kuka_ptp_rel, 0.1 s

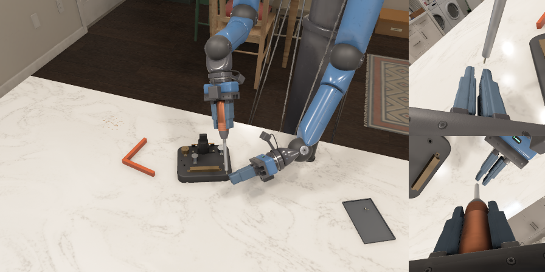R joints -30 9 95 16 -72 14, 510 94 986, 33 48 -81, -33 86 38, 32. L joints 11 0 54 123 -38 6, 549 188 855, 91 -35 -20, -40 -70 -59, 10. Torso joints 816. Base. Camera 1082 658 1674, -49 -55 -68, -75 66 0

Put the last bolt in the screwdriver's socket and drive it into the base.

R: PTP_REL {A1 -0.90, A2 2.19, A3 -1.67, A4 -2.54, A5 -4.00, A6 1.31}
R: GRIP(0.0)
L: PTP_REL {A1 2.98, A2 -1.99, A3 4.25, A4 -10.09, A5 0.26, A6 8.85}
L: GRIP(12.9)
